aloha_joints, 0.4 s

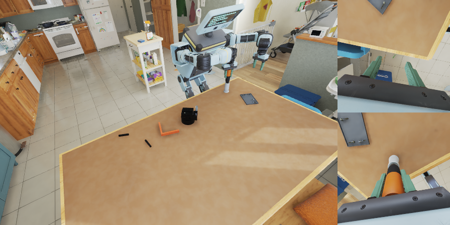R joints 127 9 -93 113 95 -86 124, 362 29 916, 1 1 -100, -36 -93 -1, 36. L joints 120 60 -83 118 94 -97 147, 447 284 942, 0 0 -100, -100 1 0, 60. Torso joints 375. Base. Camera 1265 -997 1617, -71 33 -63, 50 86 -11
[2.098, 1.054, -1.445, 2.059, 1.645, -1.689, 2.569, 0.55, 2.208, 0.165, -1.624, 1.971, 1.664, -1.494, 2.166, 0.33, 0.375, 0.000, 0.000, 0.000]

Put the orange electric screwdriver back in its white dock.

[2.097, 1.054, -1.445, 2.059, 1.645, -1.689, 2.570, 0.55, 2.204, 0.162, -1.628, 1.968, 1.663, -1.496, 2.165, 0.24, 0.375, 0.000, 0.000, 0.000]
